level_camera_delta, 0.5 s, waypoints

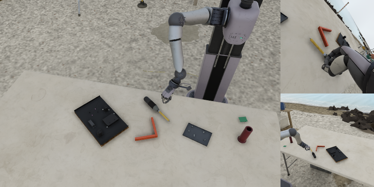R 154 1060 845, 0 100 0, -79 0 -61, 0, tips 15 35 90, 16 44 91, 5 37 57, -9 35 51. Base. Camera 1125, -1 76 65, 100 1 0

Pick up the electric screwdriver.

R501499500500500500500t500500500i500500500m500500500r500500500 B441476500
